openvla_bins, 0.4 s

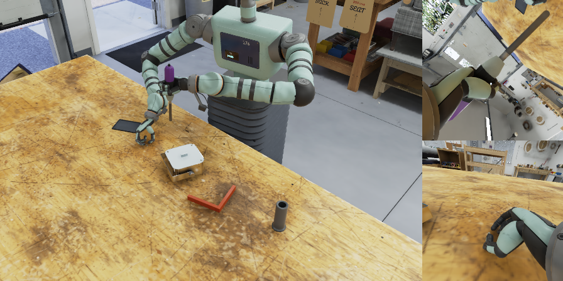R -276 20 1650, 24 97 3, -90 24 -36, 4, tips 14 27 90, 15 52 92, 6 36 62. L -187 -170 1303, -87 35 -34, 48 54 -69, 0, tips 30 -55 86, 16 -30 60, 4 -29 59. Base. Camera 1026, 0 -79 -61

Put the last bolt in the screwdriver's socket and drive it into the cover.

128 119 123 134 125 130 15 128 128 128 128 128 128 128 128 128 128 128 128 128 128 128 0 128 128 128 128 128 128 129 128 128 128 128 128
